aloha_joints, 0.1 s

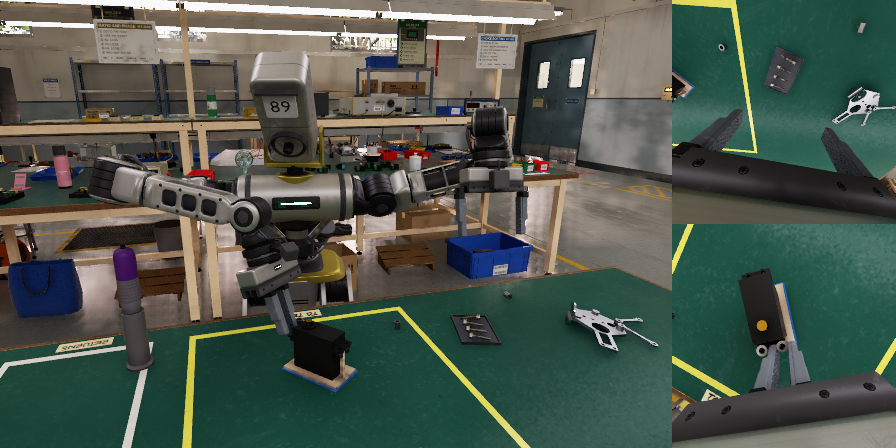R joints 113 28 -107 103 -79 61 23, 461 -29 840, 22 26 -94, 77 -64 0, 14. L joints 149 75 -118 107 -75 102 -149, 385 379 981, 25 0 -97, -1 100 -1, 110. Torso joints 228. Base. Camera 1174 -16 1234, -95 10 -28, 11 99 -1
[2.604, 1.311, -2.053, 1.861, -1.305, 1.783, -2.603, 1.00, 1.970, 0.492, -1.876, 1.804, -1.387, 1.064, 0.402, 0.12, 0.228, 0.000, 0.000, 0.000]

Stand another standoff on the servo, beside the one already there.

[2.604, 1.311, -2.053, 1.861, -1.305, 1.783, -2.603, 1.00, 1.970, 0.497, -1.877, 1.809, -1.391, 1.060, 0.402, 0.25, 0.228, 0.000, 0.000, 0.000]
